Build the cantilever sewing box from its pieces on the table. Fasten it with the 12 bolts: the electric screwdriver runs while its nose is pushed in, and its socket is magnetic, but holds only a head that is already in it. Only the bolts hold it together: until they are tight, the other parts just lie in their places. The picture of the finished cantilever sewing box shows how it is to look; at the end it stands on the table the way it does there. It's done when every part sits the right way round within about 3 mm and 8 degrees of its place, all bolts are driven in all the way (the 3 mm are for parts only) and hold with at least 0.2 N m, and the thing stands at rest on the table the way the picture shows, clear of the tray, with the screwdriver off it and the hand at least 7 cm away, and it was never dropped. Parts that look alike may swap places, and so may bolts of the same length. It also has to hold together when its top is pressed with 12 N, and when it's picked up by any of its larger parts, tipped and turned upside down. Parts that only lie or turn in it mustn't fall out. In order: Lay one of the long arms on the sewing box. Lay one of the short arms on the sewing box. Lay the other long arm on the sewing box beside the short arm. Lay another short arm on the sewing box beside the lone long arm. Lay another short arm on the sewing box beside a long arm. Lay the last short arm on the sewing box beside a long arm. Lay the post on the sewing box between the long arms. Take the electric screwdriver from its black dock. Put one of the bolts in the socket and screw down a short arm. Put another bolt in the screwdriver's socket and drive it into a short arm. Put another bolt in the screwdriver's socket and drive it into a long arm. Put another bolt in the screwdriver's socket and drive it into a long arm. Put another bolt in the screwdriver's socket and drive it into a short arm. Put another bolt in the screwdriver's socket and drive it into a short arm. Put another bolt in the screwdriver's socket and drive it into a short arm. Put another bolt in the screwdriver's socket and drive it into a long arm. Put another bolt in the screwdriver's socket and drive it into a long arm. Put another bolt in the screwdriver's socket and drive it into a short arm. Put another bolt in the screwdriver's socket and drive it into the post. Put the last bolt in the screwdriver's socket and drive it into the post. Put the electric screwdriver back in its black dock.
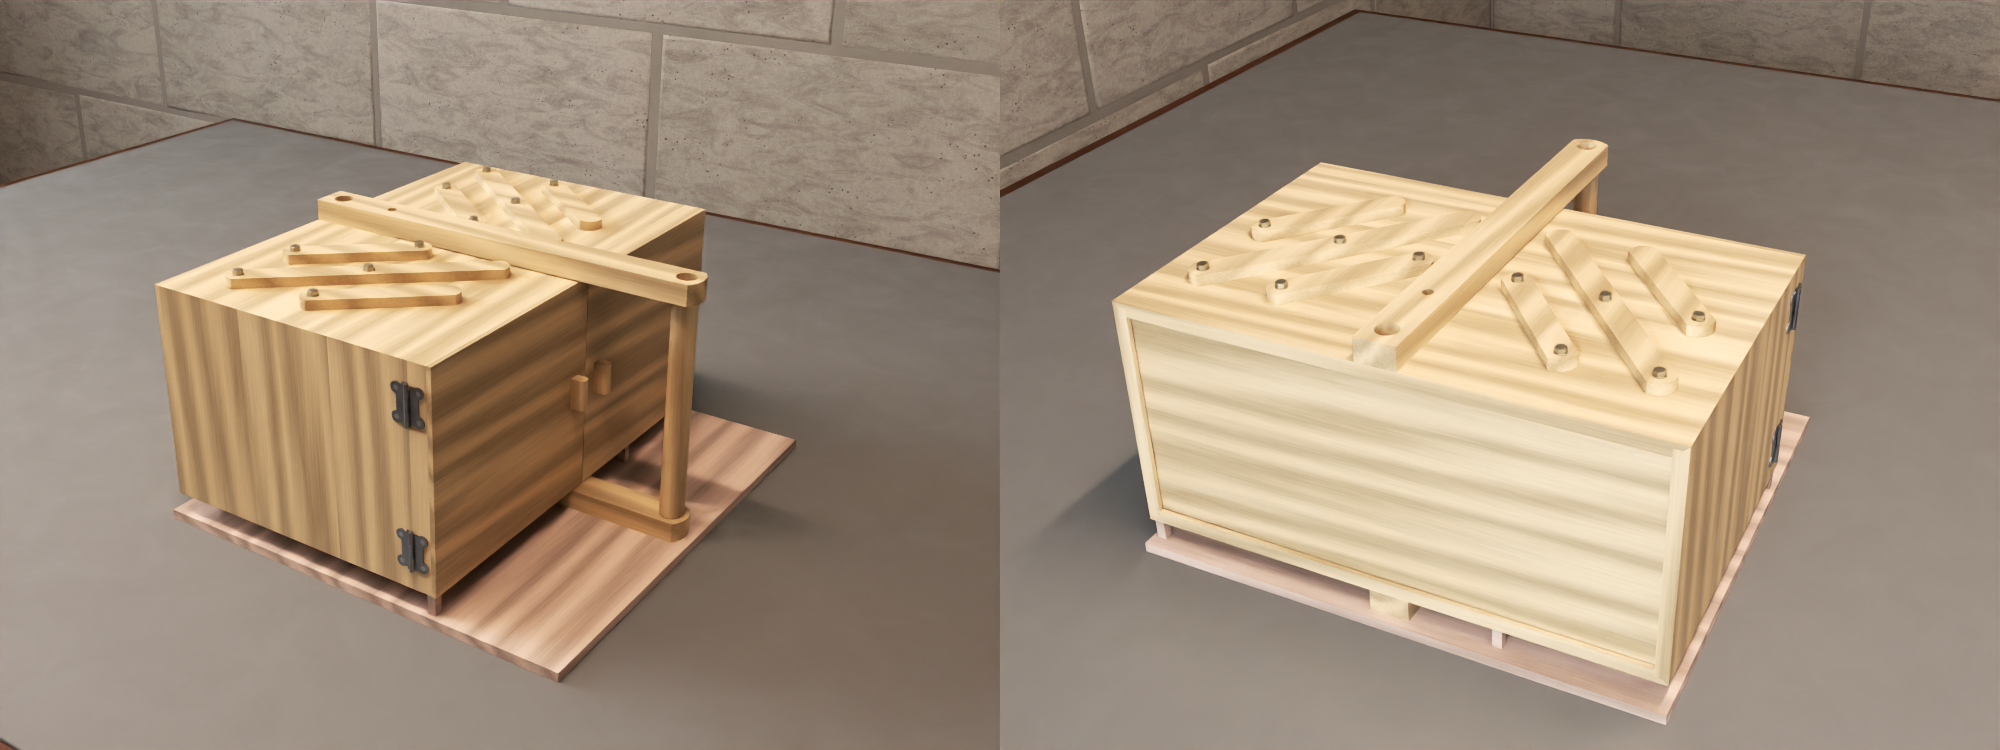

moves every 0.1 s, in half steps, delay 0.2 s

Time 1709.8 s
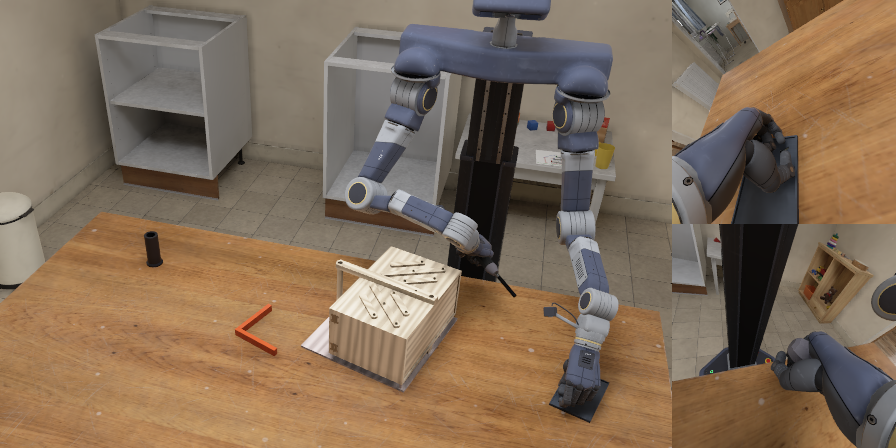C532 R595786654486596525581496559000t535564603i520539567m505537567r491533563l478531560e525744671 L637807547480598498521506598004t518467606i518439608m506457575r490460566l479461560e663753650

L499506503
L499506503
hold
hold
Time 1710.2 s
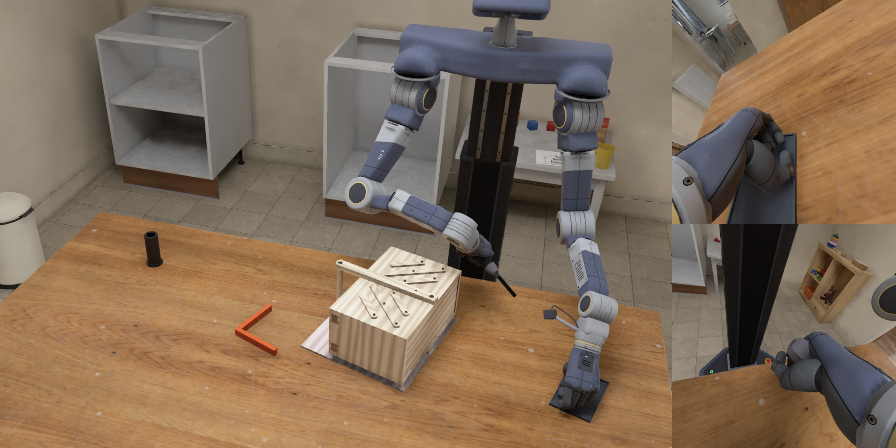C532 R595786654486596525581496559000t535564603i520539567m505537567r491533563l478531560e525744671 L637809547480598498521507598004t518467606i518439608m506457575r490460566l479461560e663753650

Lt499500501i499500500
hold
Lt499501502
Rl499510486
hold
Lt500498501i500503500
Lt500496501i501505501
Rm501508493 Li501505500
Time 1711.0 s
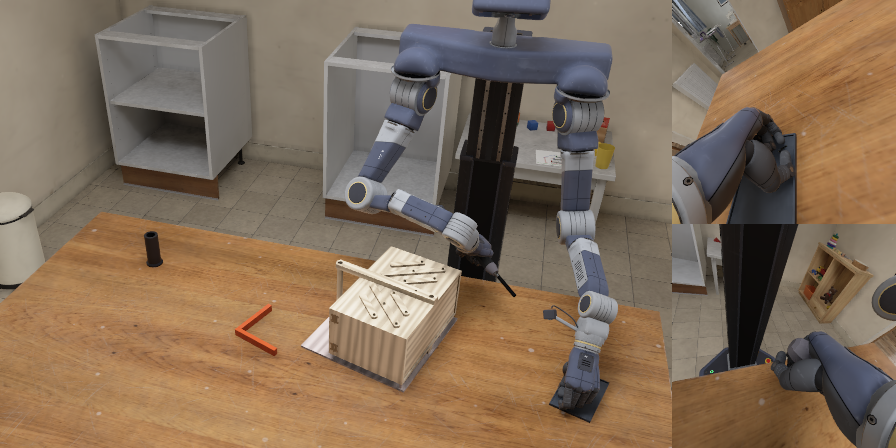C532 R594786654486596525581496559000t535564603i520539567m505537567r491533563l478531560e525744671 L637809547480598498521507598003t518466606i518440608m506457575r490460566l479461560e663753649

Li501505500
Li500505500
Lt499499501i500505500
Rm500507493 Lt499498500
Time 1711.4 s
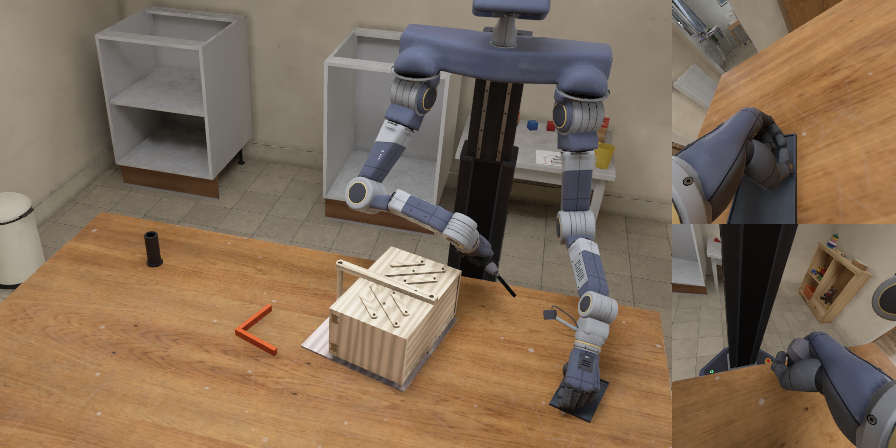C532 R594786654486596525581496559000t535564603i520539567m506538567r491533563l478531560e525744671 L637809546480598497521507598000t518462606i519445608m506457575r490460566l479461560e663753649

Rm499507493 L500506504502500499500t500496500
Ri500507493 Lt500496500
Lt500500499i500502499
Lt501498498i501504497m500500498r500500498l500500498
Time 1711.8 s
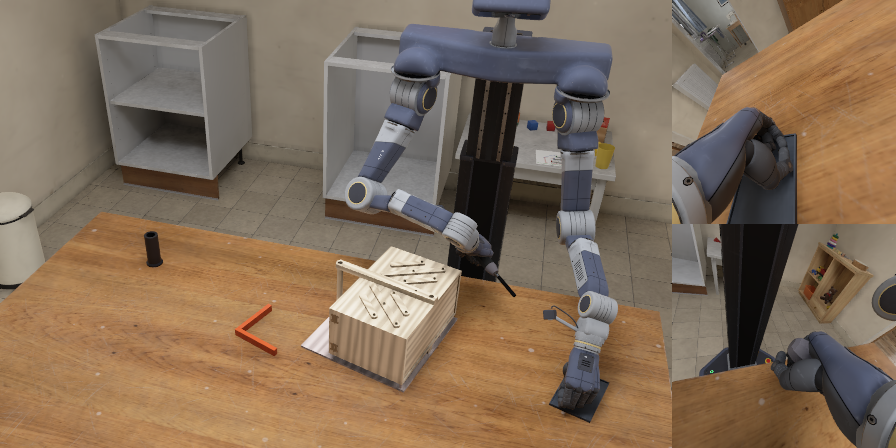C532 R594786654486596525581496559000t535564603i520539567m506537567r491533563l478531560e525744671 L637809546480598497521507598000t517460606i519448608m506457574r490460566l479461560e663753649

Rl500510486 Li501505497m501500497r500500497l501500497
Lm500500497r500500497
Lm500500497r500500497l501499497
Lm500500497r500500497
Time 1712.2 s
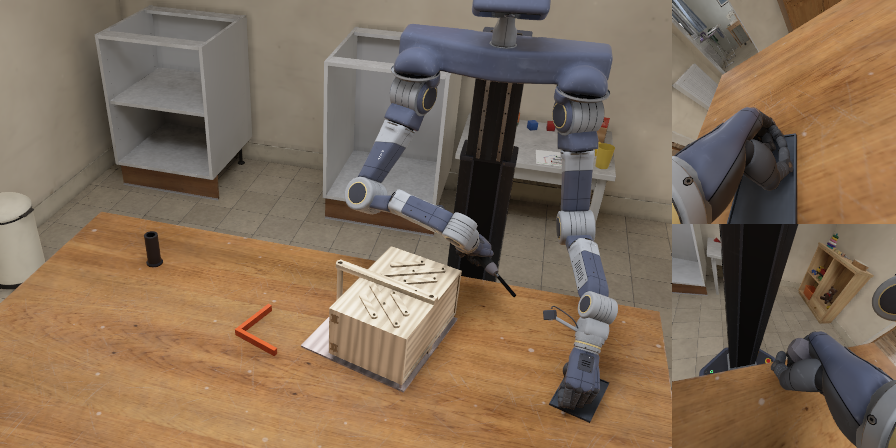C532 R595786654486596525581496559000t535564602i520539567m505537567r491533563l478531560e525744671 L637809546480598497521507598000t518461606i519448608m506457572r490460564l479461557e663753649

Ri501506493 Lm500500497r500500497l500500498
Lm500500497r500500497l500500498
Lm500500497l500500498
Lm500500497r500499498l500499498
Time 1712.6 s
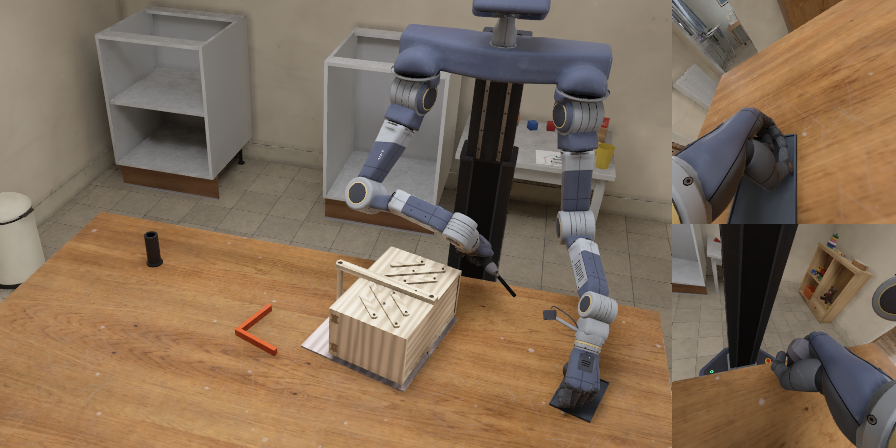C532 R595786654486596525581496559000t535564602i520539567m505537567r491533563l478531560e525744671 L637809546480598497521507598000t518461606i519448608m506457568r490460560l479460554e663753649

Lm500499498
Lr500499499
Lm500499499r500499499
hold
Lt500496498r500499499
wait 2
Rl499510487
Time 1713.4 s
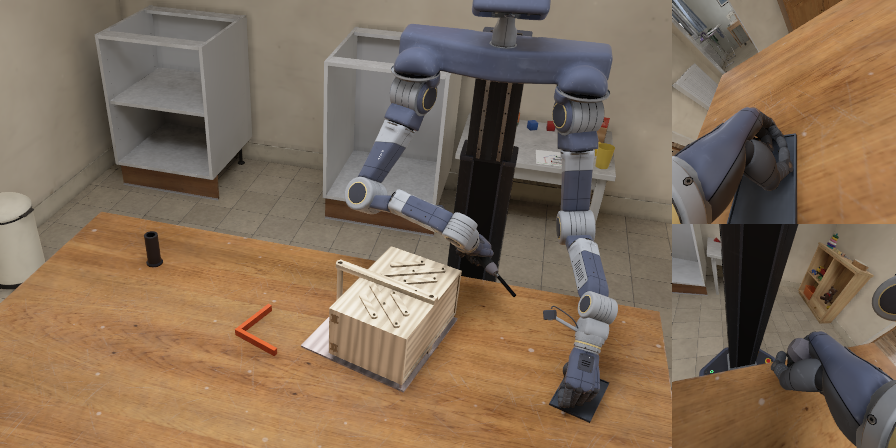C532 R595786654486596525581496559000t535564602i520539567m505537567r491533563l478531560e525744671 L637809546480598497521507598000t518461606i519448608m506455564r490458557l479459552e663753649

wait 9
Li501503498
hold
hold
hold
hold
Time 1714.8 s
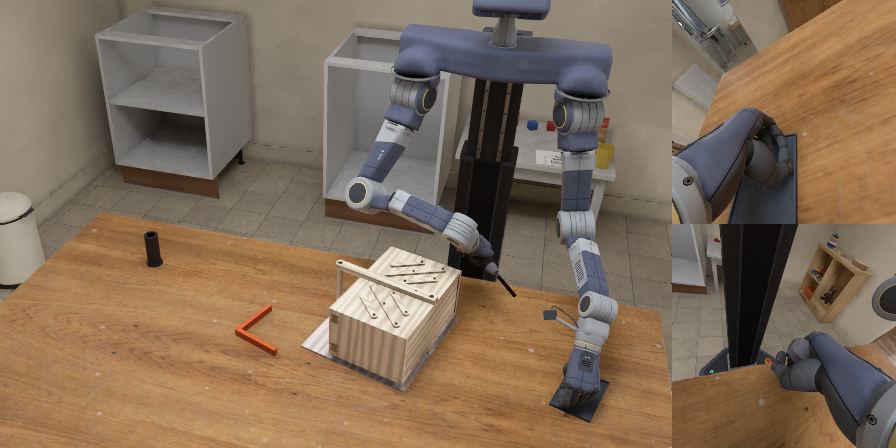C532 R595786654486596525581496559000t535564602i520539567m505537567r491533563l478531560e525744671 L637809546480598497521507598000t518461606i520448608m506455564r490458557l479459552e663753649

Rm500507492
Ri501506492 L499502505
L499498505
L500492504502496499500
L500484504500490500500
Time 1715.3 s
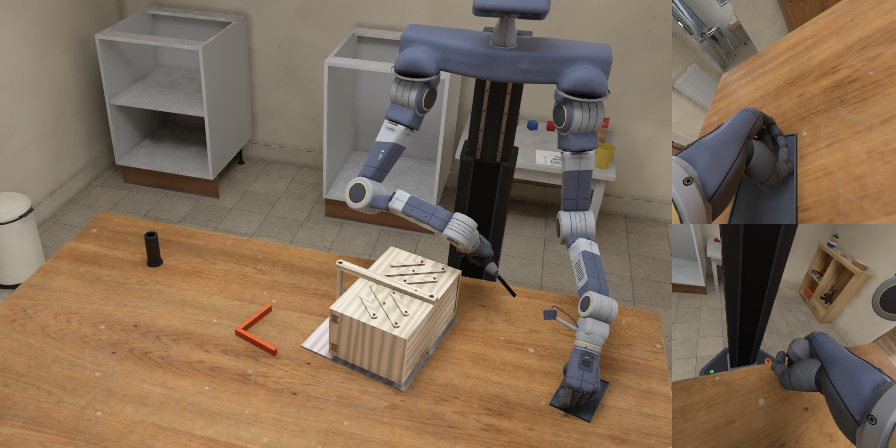C532 R595786654486596525581496559000t535564603i520539567m506537567r491533563l478531560e525744671 L637809547480598498521507598000t518461606i520448608m506455564r490458557l479459552e663753650

Rl499510486 L503482505500472500500
L507488508500454500500
L507494512500442500500
L509496511500436500500
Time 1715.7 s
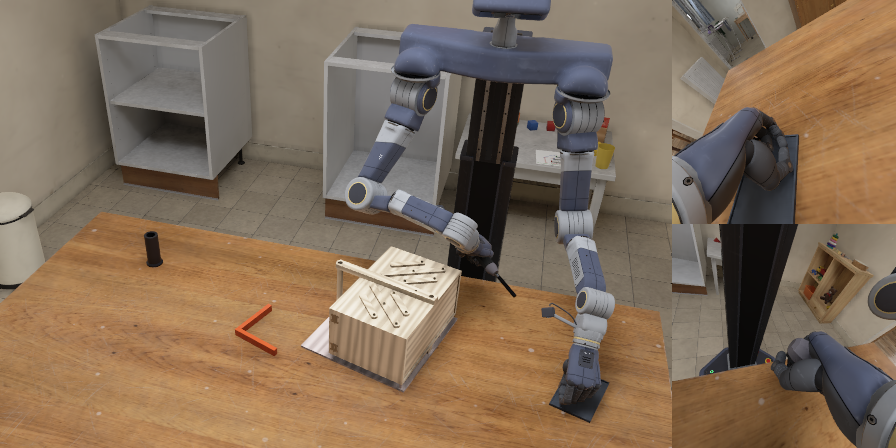C532 R595786654486596525581496559000t535564603i520539566m506537566r491533563l478531560e525744671 L638806547481598495505506600000t518461606i520448608m506455564r490458557l479459552e661754654

Rm500507493 L510498510500434500500
L510498510500432500500
L509496508499430498500
L509496508499432498500
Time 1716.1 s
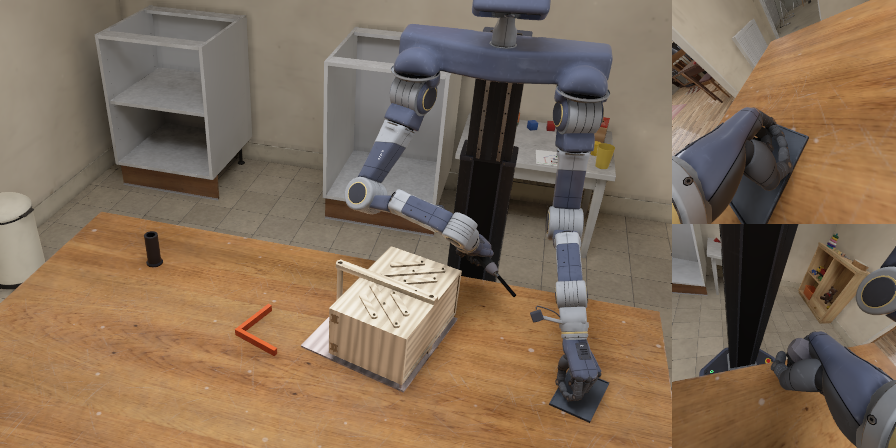C532 R595786654486596525581496559000t535564603i520539566m506537567r491533562l478531560e525744671 L640806549484598487458505591000t517461606i520448608m506455564r490458557l479459552e657755656

L509498511502432499500
L508496509502432499500
Ri500506493 L509496508500432500500e479480440
L510498510500432500500
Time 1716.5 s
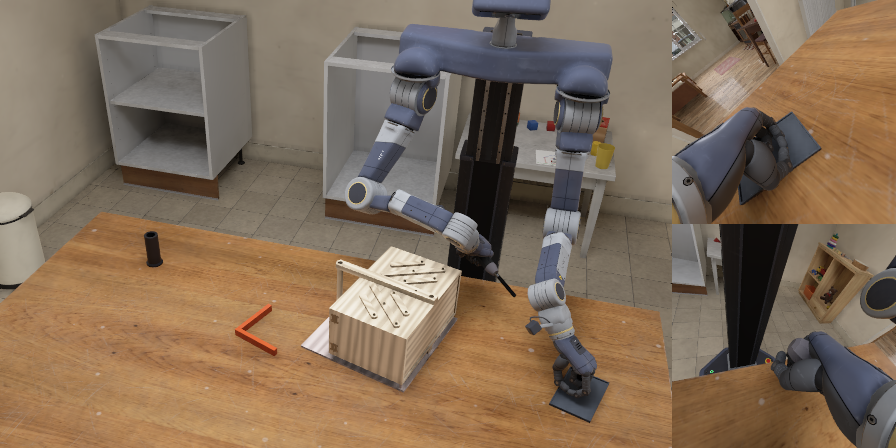C532 R595786654486596525581496559000t535564603i520539566m506537567r491533562l478531560e525744671 L643806551493598481418506558000t517461606i520448608m506455564r490458557l479459552e653753648

L509500508503440501500
L505502509503450501500
L504508507500466500500t501497498
Rl500510487 L502512503500484500500
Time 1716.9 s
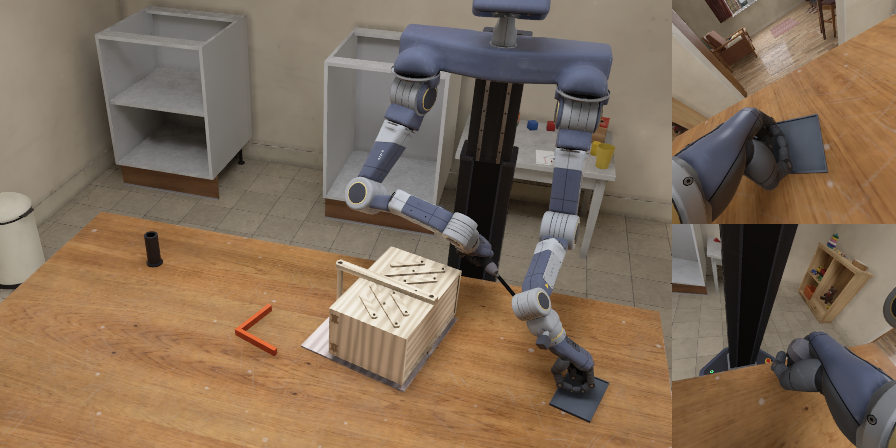C532 R594786654486596525581496559000t535564603i520539566m506537567r491533562l478531560e525744671 L645806552502598480402505518000t517461606i520448608m506455564r490458557l479459552e649749639

L501512502
Ri501506493 L499510503
L499504503500500500500
L501500502i500503499
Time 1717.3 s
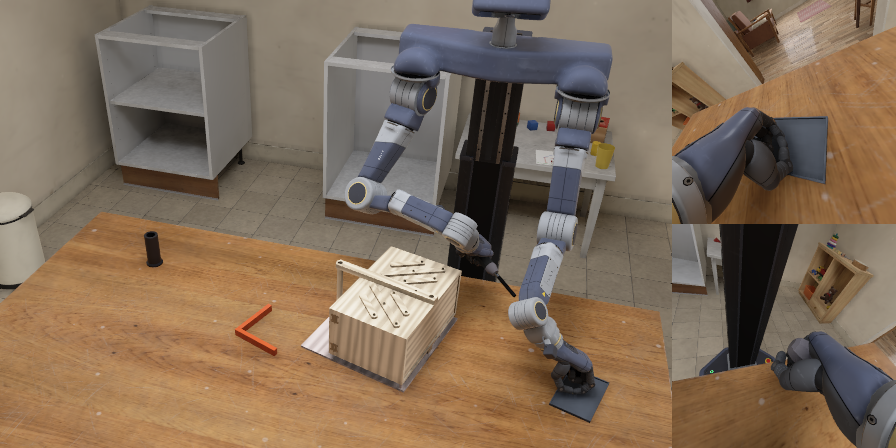C532 R594786654486596525581496559000t535564603i520539567m506537567r491533563l478531560e525744671 L645809553505598481400505502000t518461605i520448608m506455564r490458557l479459552e646746634

L501500502t500499499i500501499
Lt500501500i500499500
Lt500502500i500498500
Lt500503500i500497500
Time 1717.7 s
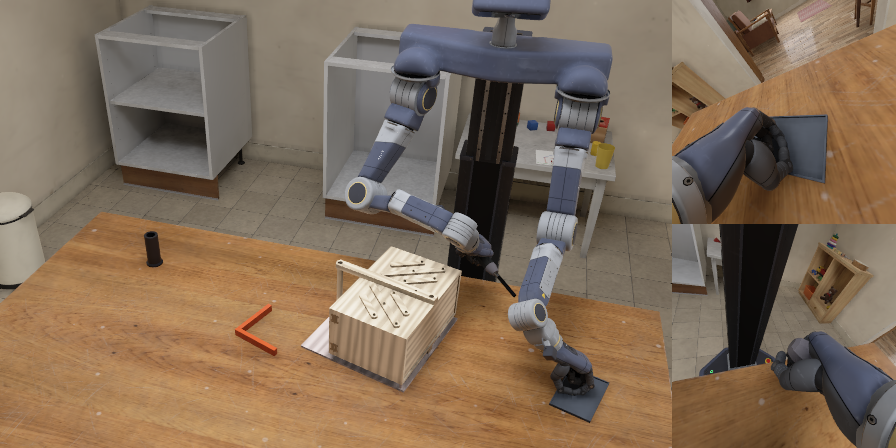C532 R594786654486596525581496559000t535564603i520539567m506537567r491533563l478531560e525744671 L645809553505598481400505501000t518461605i519448608m506455564r490458557l479459552e646746634

Rm499508493 Lt500505501i500496500
hold
Lt500505501
Rr498510491
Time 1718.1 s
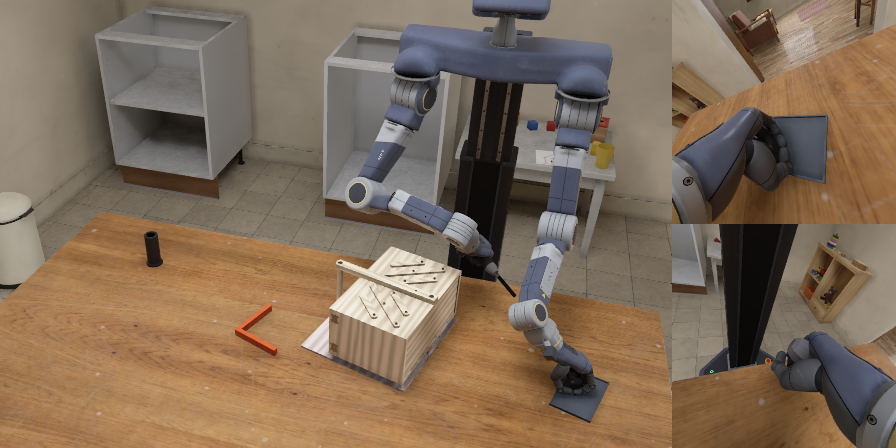C532 R595786654486596525581496559000t535564603i520539567m505537567r491533563l478531560e525744671 L645809553505598481400505502000t518463605i520445608m506455564r490458557l479459552e646746634

hold
L499500503t499504501
Rm500507493 L499496503
L499488503
Rl499510487 L501484502
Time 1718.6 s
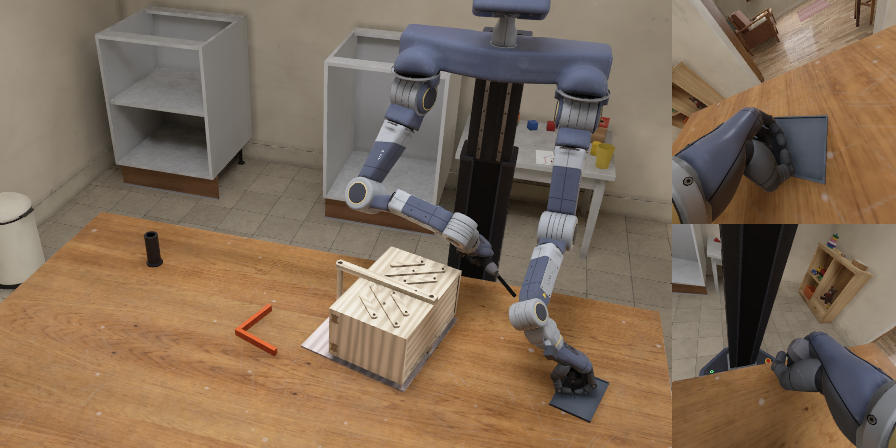C532 R595786654486596525581496559000t535564603i520539567m505537567r490533563l478531560e525744671 L645809553505598481400505502003t518467605i520443608m506455564r490458557l479459552e646746634

R501496502r499510491 L501486502t500497500i499498500m500501504r500501502l500501502
Lm500500506r500501504l500501504
Lt500497500i499498500m500500506l500501503
Rm500507493 Lm500500505
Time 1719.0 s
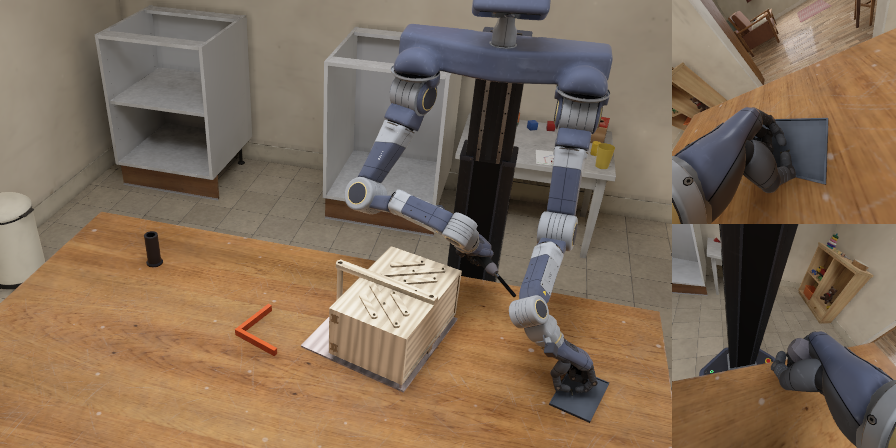C532 R595786654486596525581496559000t535564603i520539567m505537567r490533563l478531560e525744671 L645806553505598481400505502003t517467606i519442608m506456567r490459558l478460553e646746634

Rr499510490 Lm500501504r500500502l500500502
Lm500500502
Lm500500502r500500502
Lr500500502l500500502
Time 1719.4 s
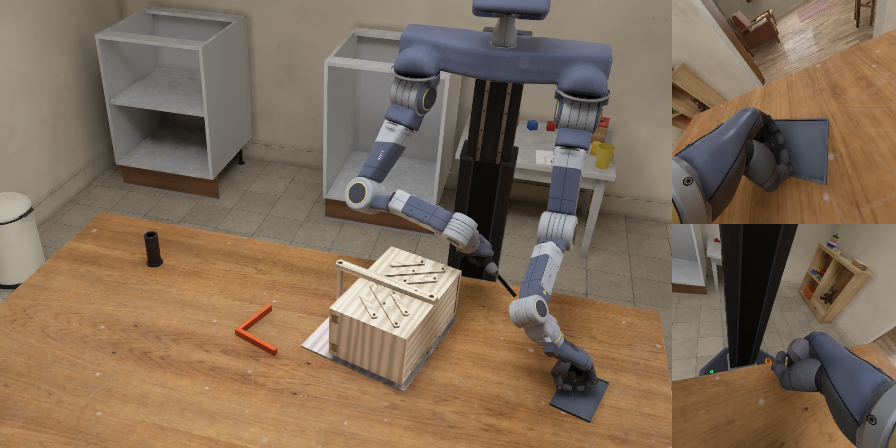C532 R595786654486596525581496559000t535564603i520539567m505537567r491533563l478531560e525744671 L645806553505598481400505502002t518465606i518441608m506457573r490459562l478460556e646746634

Lr500500502
Lr500501503l501501502
hold
Rl499510486
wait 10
Rl500510486
hold
Rm501507492
hold
hold
Ri500507493
Rm500507493
hold
Rm499507493
hold
hold
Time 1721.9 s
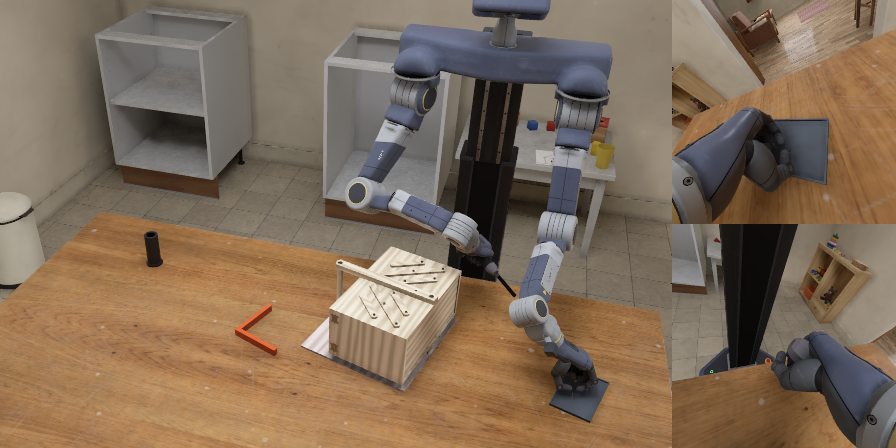C532 R595786654486596525581496559000t535564602i520539567m505537567r491533563l478531560e526744671 L645806553505598481400505502002t518465606i518441608m506457574r490460566l479461560e646746634

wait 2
Ri501506493l499510487
L499496503
L499492503
L499486503
L501482502500504500500t500503500i499497500
L501480502500512500500
L501478502500520500500i500498500
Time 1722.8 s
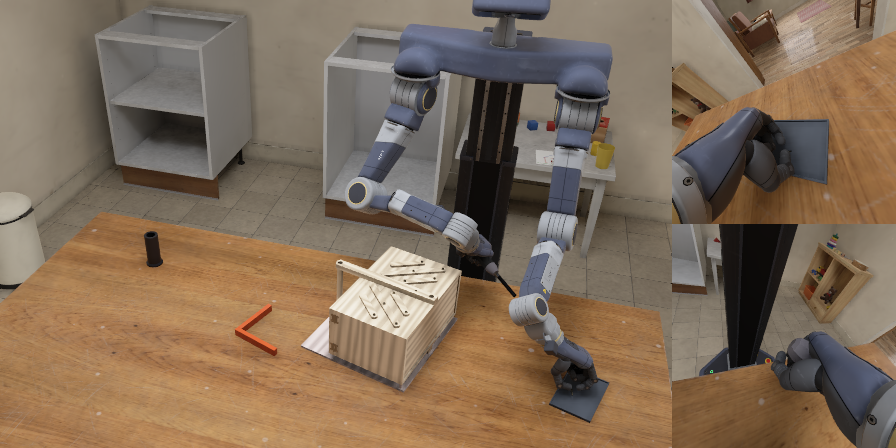C532 R595786654486596525581496559000t535564602i520539567m505537567r491533563l478531560e526744671 L645804553505598481400505502002t518465606i518441608m506457574r490460566l479461560e647747635

L503480501500534500500
L504484502500544500500
L502490503500552500500
L501494502498558501500
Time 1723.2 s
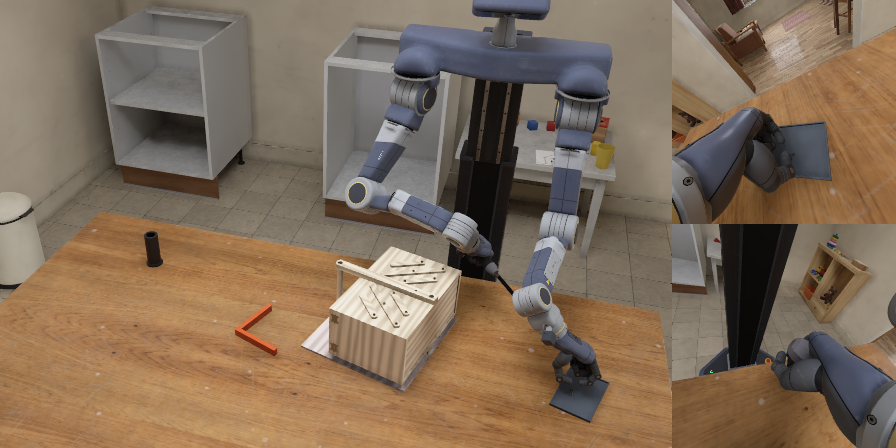C532 R595786654486596525581496559000t535564602i520539567m505537567r491533563l478531560e525744671 L645800553501598481403505523006t517468606i518438608m506456574r490460566l479461560e651751643

L503496501498560501500
L503496501500562500500
L501498502499562498500
L501498502497562499500
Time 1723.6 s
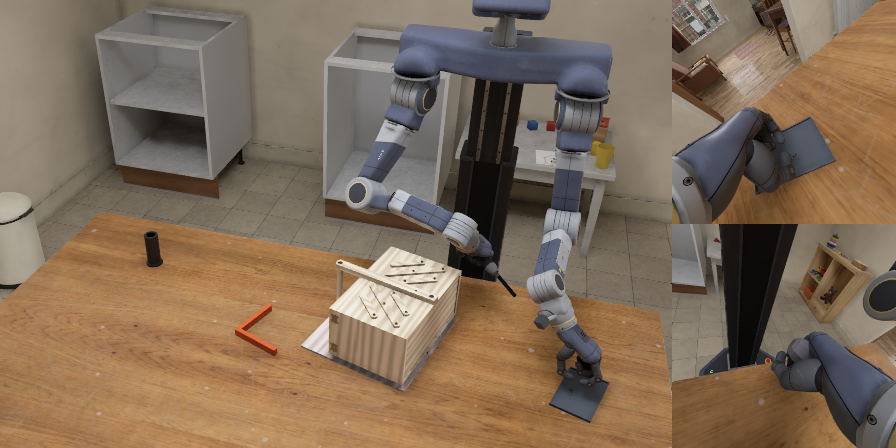C532 R595786654486596525581496559000t535564602i520539567m505537567r491533563l478531560e526744671 L646799553492598482422505562006t517468606i518438608m506456574r490460566l479461560e656754655

L503496501498562501500
L503496501500560500500
L503496501500560500500
L502496499498562501500
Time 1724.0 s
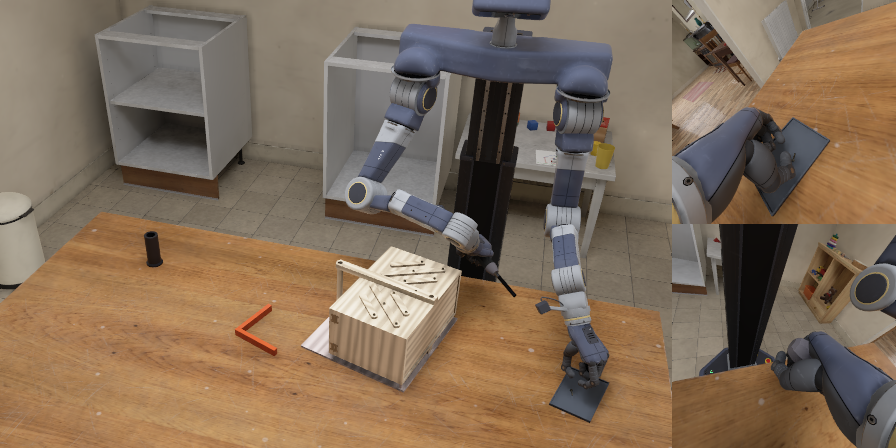C532 R595786654486596525581496559000t535564602i520539567m505537567r491533563l478531560e526744671 L646799553486598487454505589006t517468606i518438608m506456574r490460566l479461560e658755660

L502496499498562501500
L502496499500562500500
L500496500500562500500
L500496500498562501500
